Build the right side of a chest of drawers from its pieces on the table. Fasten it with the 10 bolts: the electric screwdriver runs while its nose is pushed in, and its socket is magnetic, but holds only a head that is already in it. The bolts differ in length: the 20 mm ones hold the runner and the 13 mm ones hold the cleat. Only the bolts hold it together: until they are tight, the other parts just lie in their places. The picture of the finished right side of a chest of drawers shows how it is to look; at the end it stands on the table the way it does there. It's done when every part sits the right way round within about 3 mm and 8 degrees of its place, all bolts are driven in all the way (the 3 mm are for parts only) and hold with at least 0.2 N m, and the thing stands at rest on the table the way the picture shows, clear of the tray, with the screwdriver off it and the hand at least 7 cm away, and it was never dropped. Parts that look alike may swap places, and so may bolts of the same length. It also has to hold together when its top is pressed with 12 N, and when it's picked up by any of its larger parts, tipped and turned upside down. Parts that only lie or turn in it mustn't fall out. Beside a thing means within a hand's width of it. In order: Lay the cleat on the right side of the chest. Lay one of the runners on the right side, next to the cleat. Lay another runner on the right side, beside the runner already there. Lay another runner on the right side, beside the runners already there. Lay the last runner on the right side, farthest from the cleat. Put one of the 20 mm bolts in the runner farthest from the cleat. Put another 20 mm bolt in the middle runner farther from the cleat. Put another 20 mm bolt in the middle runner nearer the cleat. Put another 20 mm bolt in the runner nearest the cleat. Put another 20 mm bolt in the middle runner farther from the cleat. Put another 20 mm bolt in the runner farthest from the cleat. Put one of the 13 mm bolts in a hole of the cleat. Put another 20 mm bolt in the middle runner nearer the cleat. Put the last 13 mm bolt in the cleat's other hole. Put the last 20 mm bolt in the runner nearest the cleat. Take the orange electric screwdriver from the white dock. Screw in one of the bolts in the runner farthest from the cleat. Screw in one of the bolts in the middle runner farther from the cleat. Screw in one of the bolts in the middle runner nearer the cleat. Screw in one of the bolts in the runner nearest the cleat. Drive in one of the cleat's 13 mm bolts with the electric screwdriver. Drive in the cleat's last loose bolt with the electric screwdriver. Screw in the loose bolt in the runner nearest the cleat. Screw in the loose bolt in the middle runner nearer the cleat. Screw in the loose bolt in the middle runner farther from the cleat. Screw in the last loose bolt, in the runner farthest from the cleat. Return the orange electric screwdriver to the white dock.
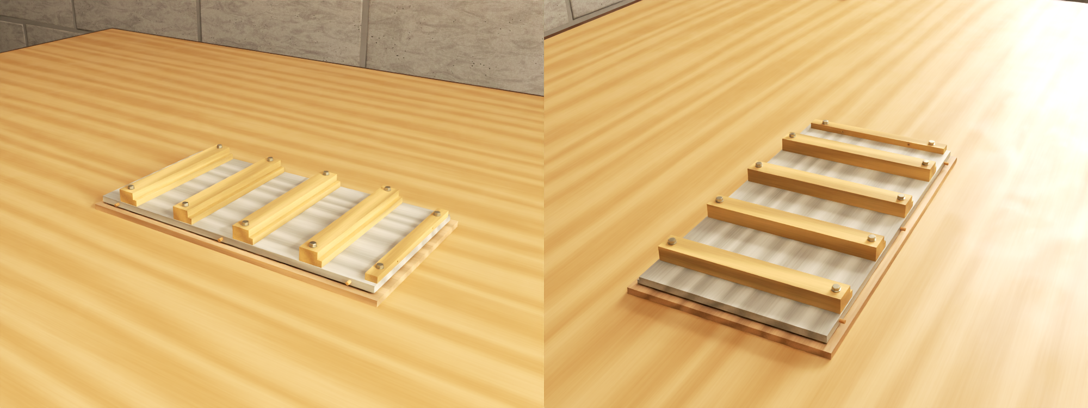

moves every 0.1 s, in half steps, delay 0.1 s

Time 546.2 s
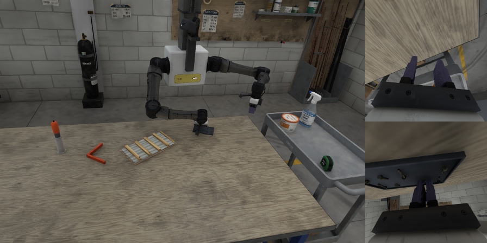C532 R548740612505582558400500509006e464698589 L637705613500600500545500589039e667662689

hold
hold
R500504500500500500504
hold
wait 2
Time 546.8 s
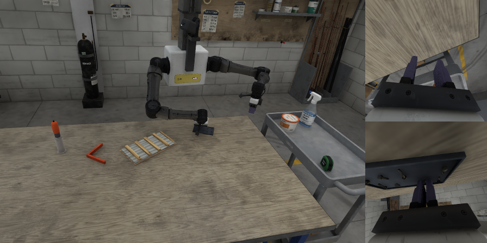C532 R548740612505581558400500509006e464698589 L637705613500600500545500589039e667662689

hold
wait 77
R499500502500502500490
R499494502
R496484495499502502500
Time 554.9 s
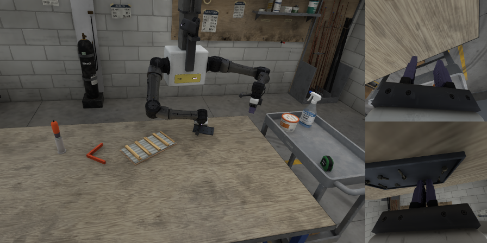C532 R548740612506581558401500510006e463698589 L637705613500600500545500589039e667662689

R489476484496508507500
R478474470492516514500
R463478452488526521500
R451484438486534527500
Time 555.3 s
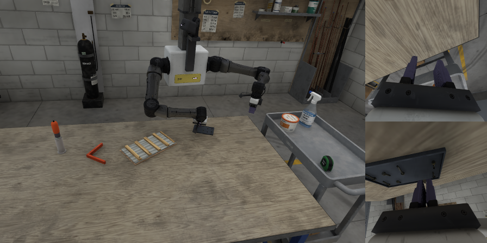C532 R544735606505585552403492522006e460693587 L637705613500600500545500589039e667662689

R443490428483538532500
R440494422481542535500
R441496420481544535500
R440496422481542535500
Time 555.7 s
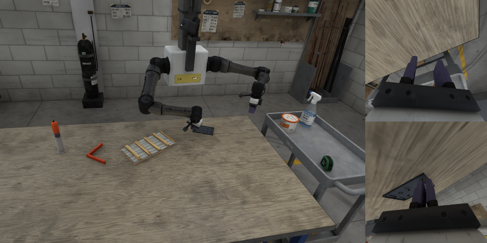C532 R531733590497591541418474552006e452685585 L637705613500600500545500589039e667662689

R438496421481542535500e477460491
R438496421481542535500
R438494421481544535500
R437494422480544537500
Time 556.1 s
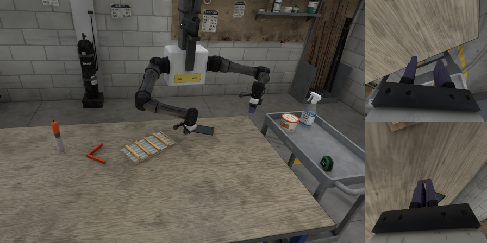C532 R518732573485594531447466578006e448678583 L637705613500600500545500589039e667662689

R437494422480542537500
R437494422481542535500
R437492422479542534500
R437492422479542534500e511474493
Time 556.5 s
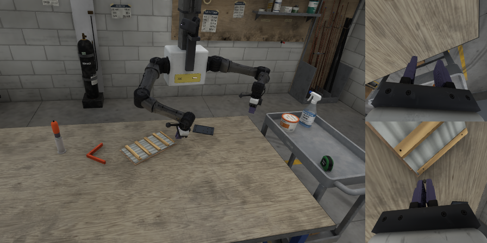C532 R504731556469592525484469594006e447673582 L637705613500600500545500589039e667662689

R438494425481542535500e521464489
R440494426481542535500
R444498431480540533500
R449502441482534529500
